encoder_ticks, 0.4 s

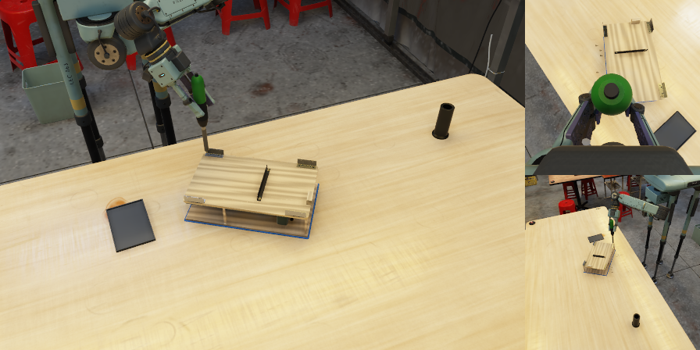R joints -81 112 64 123 90 103 84, 642 176 990, 33 44 -84, 79 -61 -1, 30. Torso joints 561. Base. Camera 1669 -11 1713, -69 23 -68, 34 94 -3
1126,3328,2778,3448,3076,3222,3007,30,561,0,0,2048

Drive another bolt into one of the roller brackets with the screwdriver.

1121,3324,2778,3456,3078,3220,3006,1,561,0,0,2048
